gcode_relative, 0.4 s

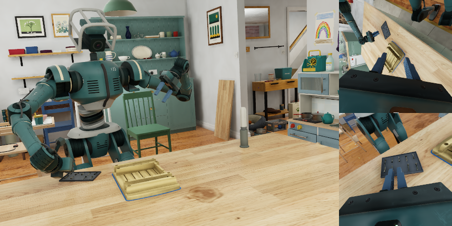R 398 -317 56, -63 59 -51, 68 74 1, 10. L 375 173 290, 0 -70 -71, 0 71 -70, 48. Base. Camera 1581 -668 447, -79 58 -16, 60 80 -8

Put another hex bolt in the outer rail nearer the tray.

T1 G91 G1 X-1.8 Y-12.6 Z-13.4 A0.2 B0.7 C0.1 S10.0
